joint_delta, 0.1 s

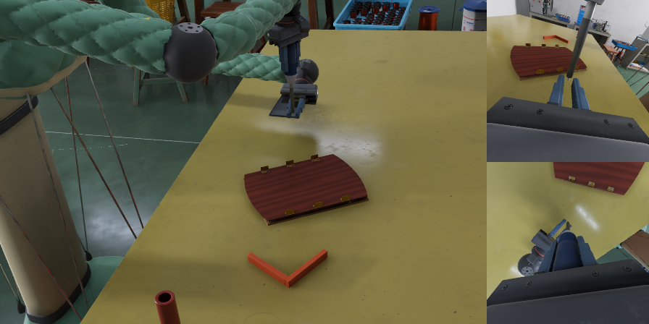R joints 76 1 -90 84 -105 89 -63, 701 283 1024, 1 0 -100, -55 -84 0, 36. L joints 12 35 -14 84 113 -81 90, 701 294 859, 0 -98 -22, -100 0 0, 16. Torso joints 840. Camera 1040 -1172 1655, -28 80 -54, 96 28 -9

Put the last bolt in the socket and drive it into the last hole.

R500500501500501501500464 L500500500500500500500501
